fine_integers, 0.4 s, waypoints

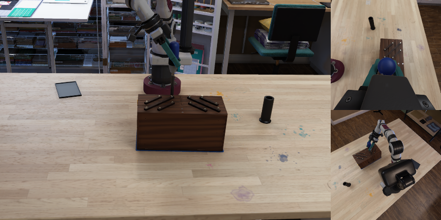R 385 10 296, 6 57 -82, 100 -10 0, 35. Camera 1669 -161 808, -87 9 -48, 8 100 4
38528,991,29641,-19734,-17882,-6238,3482

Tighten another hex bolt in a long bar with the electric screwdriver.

38514,988,29163,-19747,-17903,-6227,2482
